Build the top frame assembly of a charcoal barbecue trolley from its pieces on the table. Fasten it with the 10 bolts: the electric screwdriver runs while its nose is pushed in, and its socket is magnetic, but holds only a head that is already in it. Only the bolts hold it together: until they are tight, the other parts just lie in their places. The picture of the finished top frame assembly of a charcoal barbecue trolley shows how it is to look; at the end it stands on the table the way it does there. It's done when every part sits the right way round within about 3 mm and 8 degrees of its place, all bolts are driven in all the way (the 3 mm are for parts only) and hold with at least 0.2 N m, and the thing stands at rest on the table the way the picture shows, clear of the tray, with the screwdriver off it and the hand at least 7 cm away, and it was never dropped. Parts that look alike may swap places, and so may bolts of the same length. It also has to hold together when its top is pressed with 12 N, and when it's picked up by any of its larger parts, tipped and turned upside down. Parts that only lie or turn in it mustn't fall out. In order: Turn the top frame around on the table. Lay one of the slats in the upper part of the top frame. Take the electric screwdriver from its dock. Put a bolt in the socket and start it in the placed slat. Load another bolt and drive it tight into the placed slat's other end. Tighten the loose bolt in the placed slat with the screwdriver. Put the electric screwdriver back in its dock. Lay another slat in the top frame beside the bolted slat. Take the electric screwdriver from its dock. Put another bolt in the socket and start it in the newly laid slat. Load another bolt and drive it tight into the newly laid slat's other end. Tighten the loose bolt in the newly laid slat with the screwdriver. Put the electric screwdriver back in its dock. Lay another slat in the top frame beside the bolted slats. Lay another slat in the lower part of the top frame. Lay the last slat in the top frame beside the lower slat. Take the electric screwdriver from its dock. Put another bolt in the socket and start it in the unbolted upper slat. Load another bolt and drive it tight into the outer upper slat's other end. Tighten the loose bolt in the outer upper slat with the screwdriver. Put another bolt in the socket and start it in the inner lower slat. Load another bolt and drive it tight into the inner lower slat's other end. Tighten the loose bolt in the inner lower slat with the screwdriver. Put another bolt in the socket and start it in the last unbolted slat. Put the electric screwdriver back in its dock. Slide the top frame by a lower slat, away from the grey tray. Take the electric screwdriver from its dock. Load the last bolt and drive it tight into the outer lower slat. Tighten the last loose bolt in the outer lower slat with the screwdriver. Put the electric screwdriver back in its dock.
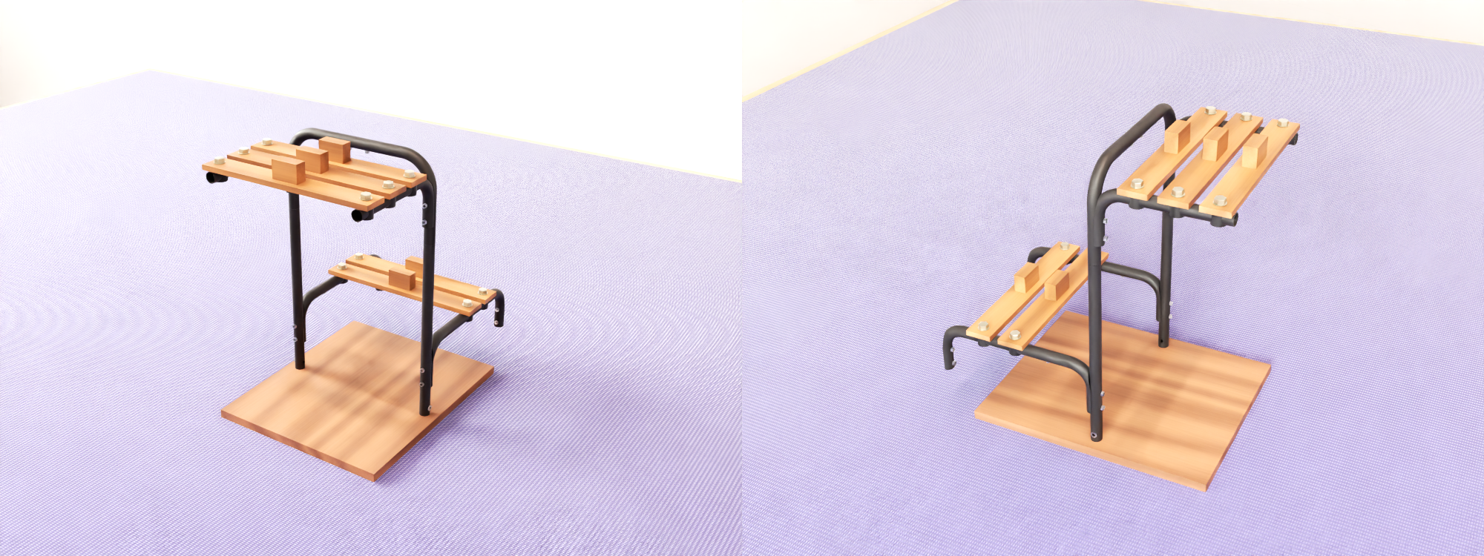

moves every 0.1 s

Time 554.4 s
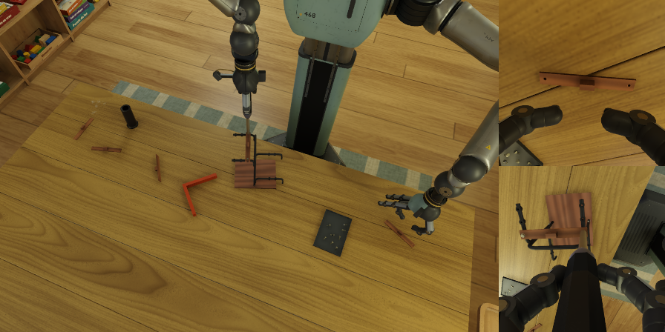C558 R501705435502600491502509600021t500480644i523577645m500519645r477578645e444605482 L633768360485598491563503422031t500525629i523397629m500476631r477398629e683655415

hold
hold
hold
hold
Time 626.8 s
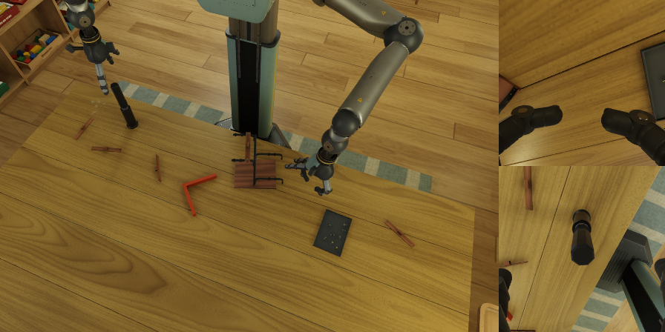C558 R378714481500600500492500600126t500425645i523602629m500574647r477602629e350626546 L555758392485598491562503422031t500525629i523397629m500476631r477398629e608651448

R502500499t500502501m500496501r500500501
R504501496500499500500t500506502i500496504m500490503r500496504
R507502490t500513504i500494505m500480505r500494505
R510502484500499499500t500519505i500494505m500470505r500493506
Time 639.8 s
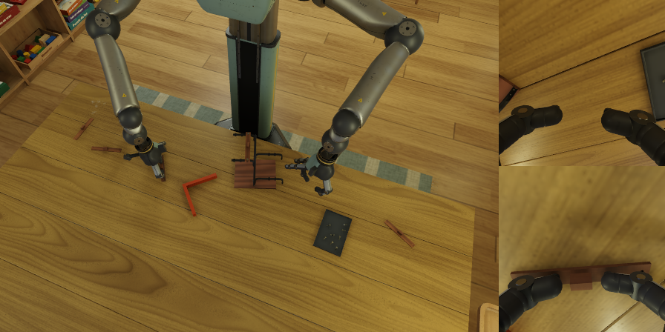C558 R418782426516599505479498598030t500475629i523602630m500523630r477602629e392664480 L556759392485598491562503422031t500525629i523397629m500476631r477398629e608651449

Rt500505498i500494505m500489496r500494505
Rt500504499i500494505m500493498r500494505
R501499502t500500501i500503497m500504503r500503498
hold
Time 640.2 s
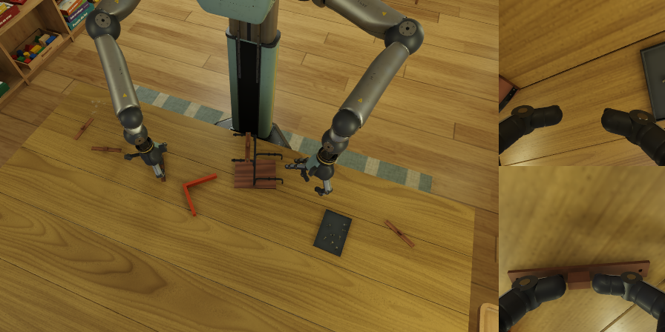C558 R419782426516599505479498598023t500477628i523599632m500518629r477600632e392665480 L556759392485598491562503422031t500525629i523397629m500476631r477398629e608651449

Ri500505496
R499499501
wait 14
Rt500501500
R500500501
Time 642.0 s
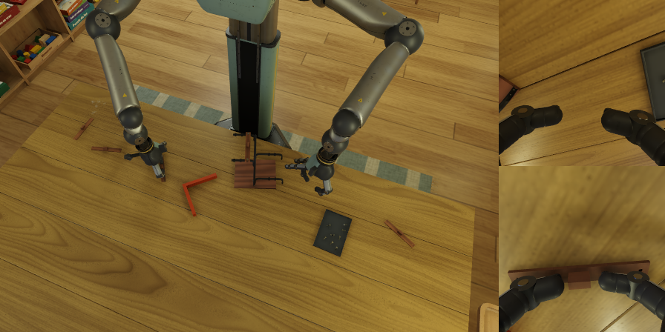C558 R419782426516599505479498598028t500476629i523603629m500521631r477602629e392665480 L556759392485598491562503422031t500525629i523397629m500476631r477398629e608651449

Rm500499500
Rt500501500m500498499
R499500502t500503499i500498502m500495498r500498502
Rt500504498i500494505m500494497r500494505
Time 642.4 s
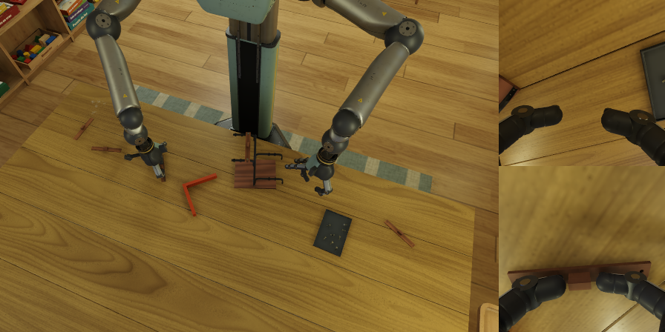C558 R419783426516599505479498598022t500478628i523602630m500518629r477602630e392665480 L556759392485598491562503422031t500525629i523397629m500476631r477398629e608651449

Rt500504499i500492506m500494498r500494505
R500500501t500504499i500493505m500495498r500494505
Ri500494505m500496499r500494505
Rt500504499i500494505r500494505
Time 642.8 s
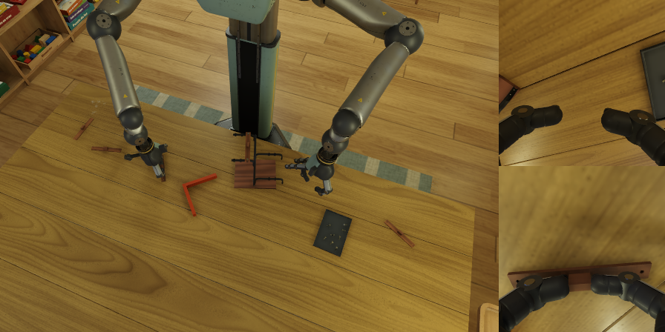C558 R419783426516599506479498598015t500481628i523598633m500514628r477594637e392665480 L556758392485598491562503422031t500525629i523397629m500476631r477398629e608651449

Rm500496499r500494504
Rt500504499i500493505
Rm500495499
Rt500504499
Rm500494498
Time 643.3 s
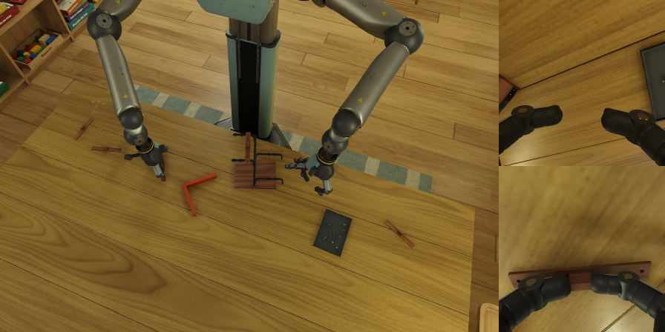C558 R418783427516599506479497598014t500483628i523596634m500514629r477587641e393665480 L556758392485598491562503422031t500525629i523397629m500476631r477398629e608651449

Rt500504499i500493505
hold
hold
Re499507503
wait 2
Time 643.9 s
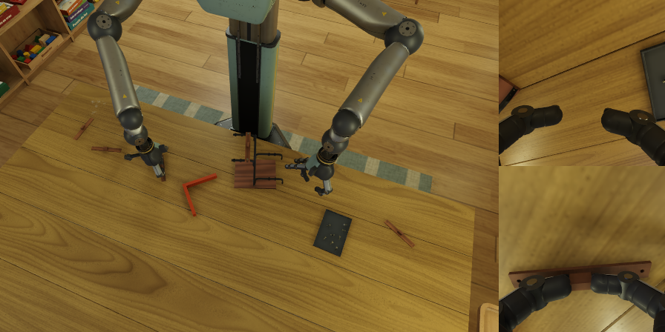C558 R418783427516599506479497598013t500483628i523596635m500514629r477586642e392666481 L556759392485598491562503422031t500525629i523397629m500476631r477398629e608651449

hold
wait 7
R500499501
R500496501
R501491500i500493505r500503498
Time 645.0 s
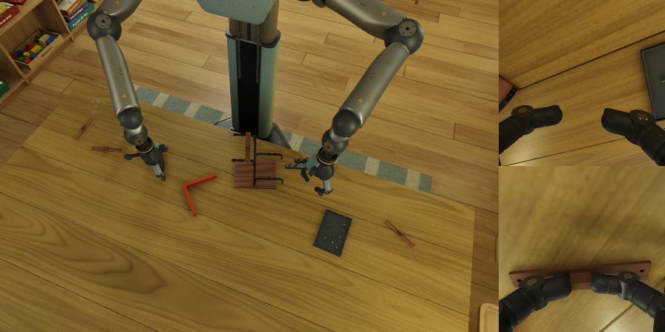C558 R419782427516599506479497598013t500483628i523594636m500514629r477585642e392666481 L556759392485598491562503422031t500525629i523397629m500476631r477398629e608651449

R505484500499501500500i500493504
R511477499499502500500i500494504
R521472498499502499500i500495503
R529470498500503500500i500495503
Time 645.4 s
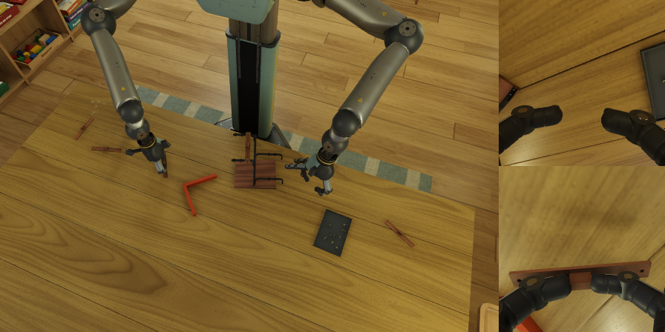C558 R424773425516599504481499598013t500483628i523586642m500514629r477585642e389661481 L555758392485598491562503422031t500525629i523397629m500476631r477398629e608651449

R535470498500503500500i500498501
R538471499500503500500i500498501
R540470499500503500500
R541469498500504500500
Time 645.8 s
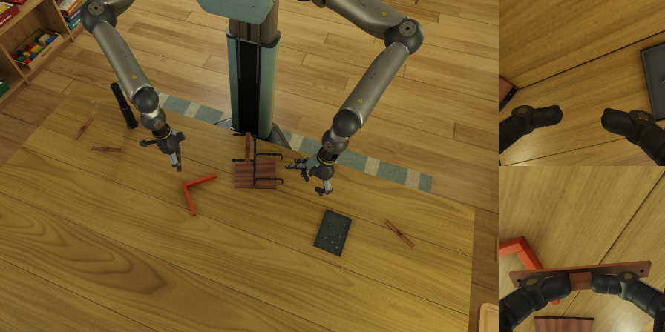C558 R440760424516599504486499599013t500483628i523583643m500514629r477586642e393655478 L556759392485598491562503422031t500525629i523397629m500476631r477398629e608651449

R539469499500504500500i500499500
R539469499501503500500
R538470498501503500500i500498501
R540469498500503499500i500497501
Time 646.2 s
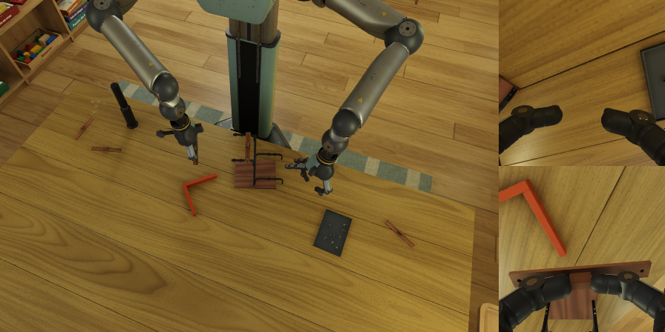C558 R457747423516599503491498600013t500483628i523581644m500514629r477586642e400650473 L555758392485598491562503422031t500525629i523397629m500476631r477398629e608651449

R539470497500504500500
R541470497500504500500e531484488
R541470498500503500500i500499501 Le498501498
R541471498500503500500e533477490
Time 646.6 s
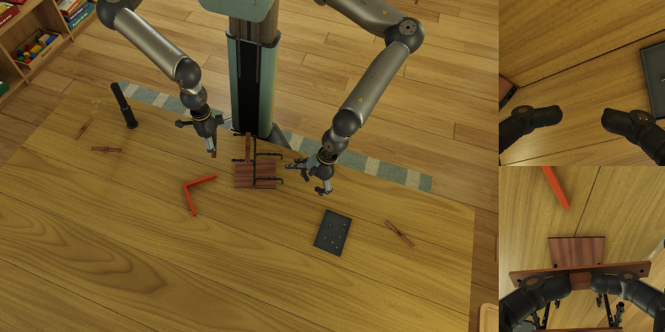C558 R473736422516599502496498600013t500483628i523579645m500514629r477586642e411644469 L555758392485598491562503422031t500525629i523397629m500476631r477398629e608650448

R539479499500504500500 Le500505499
R538483497500504500500i500499500
R535494499500503499500i500500499
R525504499500502499500
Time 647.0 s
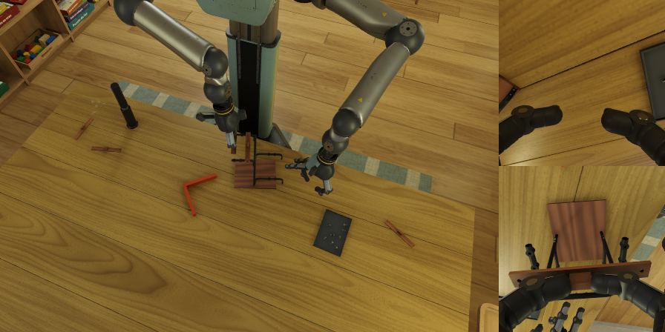C558 R492728420516599502502498600013t500483628i523577645m500514629r477586642e425639466 L556758392485598491562503422031t500525629i523397629m500476631r477398629e608651449

R515511499
R507513500
R501510501i500500501
R499505501
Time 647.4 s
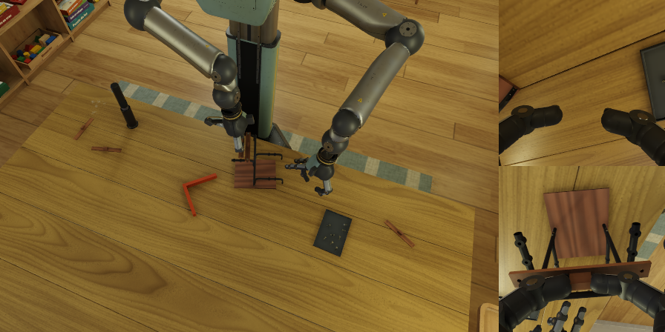C558 R496733419517599502503498600013t500483628i523579645m500514629r477586642e430642465 L556759392485598491562503422031t500525629i523397629m500476631r477398629e608651448

hold
Ri500499500
Ri500500499
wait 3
Ri500499501
Rm500493497
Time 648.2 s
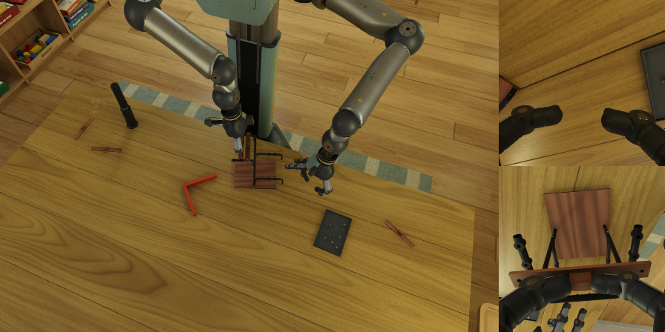C558 R496733419517599502503498600013t500483628i523578645m500514629r477586642e430642465 L556759392485598491562503422031t500525629i523397629m500476631r477398629e608651449

hold
hold
Rm500494497
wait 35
R499501502
R499503502
R499505502
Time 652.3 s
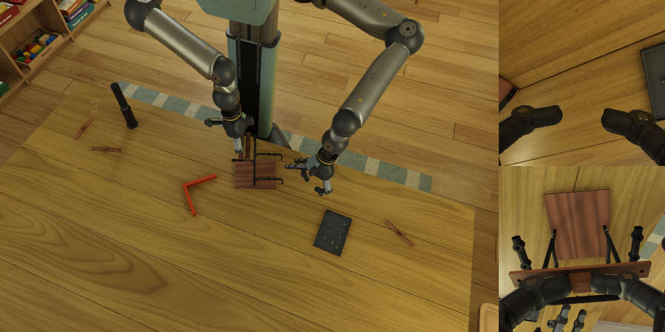C558 R496734420517599502503498600013t500483628i523577645m500514629r477586642e430643465 L556759392485598491562503422031t500525629i523397629m500476631r477398629e608651448

R499506501
R499506501
R499504502
R499503502
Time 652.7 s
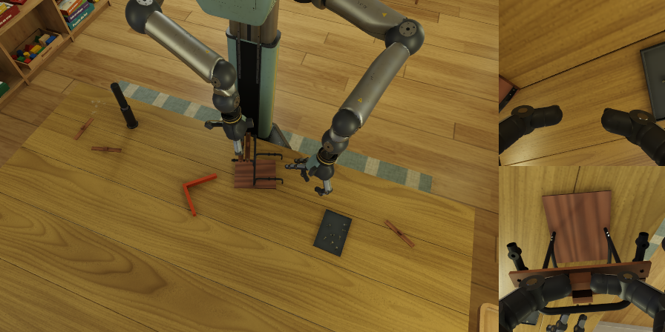C558 R496737420517599502502498600013t500483628i523577645m500514629r477586642e430645465 L556759392485598491562503422031t500525629i523397629m500476631r477398629e608651448

R499502502
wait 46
Rt500503499
Rt500501500m500498499r500501499
Rt500499500m500500501r500501500
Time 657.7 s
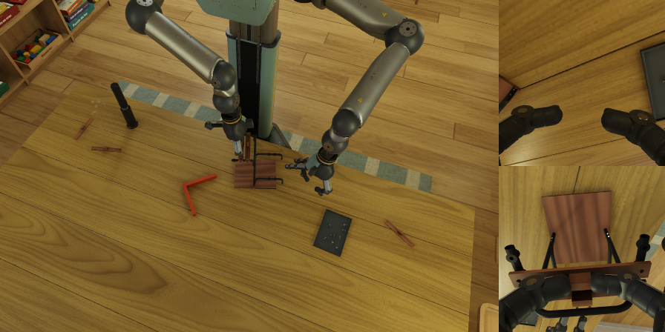C558 R496738420517599502503498600014t500482629i523577645m500514629r477585643e430645465 L556759392485598491562503422031t500525629i523397629m500476631r477398629e608651449

Rm500501500
Rt500499500
Rt500499500m500501500
Rt500497500i500502499m500503500
Rt500494501i500507496m500506500r500504497
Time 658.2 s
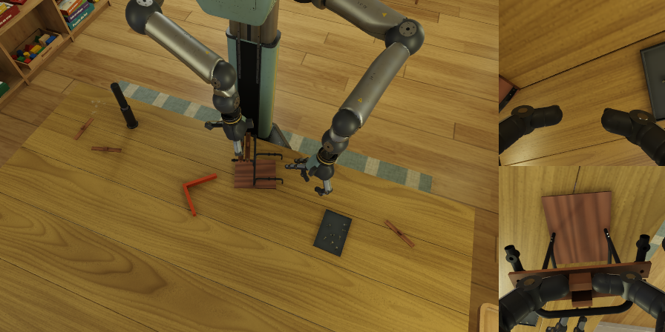C558 R496738420517599502503498600019t500480628i523578645m500517630r477586642e430645465 L556759392485598491562503422031t500525629i523397629m500476631r477398629e608651449

Rt500494501i500514492r500510493
Rt500494501i500514492m500504501r500511492
Ri500513492r500511492
Ri500510493r500507494
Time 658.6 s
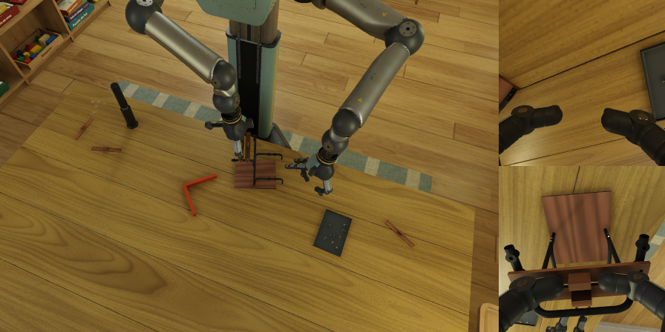C558 R496738420517599502503498600028t500475628i523594636m500521630r477598633e430645465 L556758392485598491562503422031t500525629i523397629m500476631r477398629e608651449

Ri500509493r500505496
Rr500503497
Rt500499501i500504497
Rt500500501i500502498
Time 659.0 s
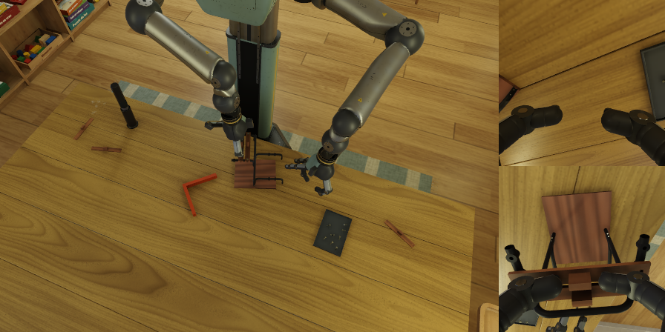C558 R496738420517599502503498600029t500475629i523602629m500521630r477600632e430645465 L556759392485598491562503422031t500525629i523397629m500476631r477398629e608651448

hold
Rt500501501r500502498
hold
Ri500502498
Rr500503498
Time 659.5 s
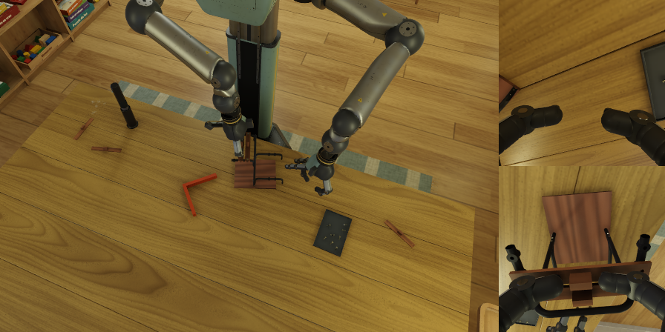C558 R496738420517599502503498600028t500475629i523598633m500521630r477598633e430645465 L556759392485598491562503422031t500525629i523397629m500476631r477398629e608651448

Rt500501500i500502498
Ri500505496r500504496
Rr500503497
Ri500506494
